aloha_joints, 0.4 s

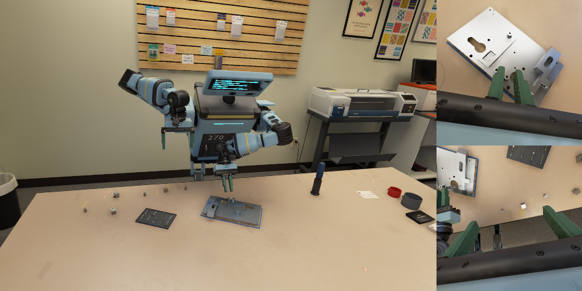R joints 10 128 36 116 126 -83 43, 415 -311 292, 0 0 -100, 0 -100 0, 110. L joints 124 -4 -110 109 46 -91 120, 467 -71 77, 71 1 -71, 1 -100 -1, 17. Torso joints 353. Base. Camera 1453 -440 731, -89 27 -38, 26 96 7
[2.165, -0.062, -1.922, 1.902, 0.808, -1.595, 2.100, 0.15, 0.177, 2.238, 0.628, 2.032, 2.199, -1.442, 0.749, 1.00, 0.353, 0.000, 0.000, 0.000]

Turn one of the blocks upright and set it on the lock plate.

[2.165, -0.064, -1.921, 1.902, 0.808, -1.597, 2.101, 0.15, 0.180, 2.235, 0.627, 2.035, 2.198, -1.443, 0.749, 1.00, 0.353, 0.001, -0.030, -0.115]
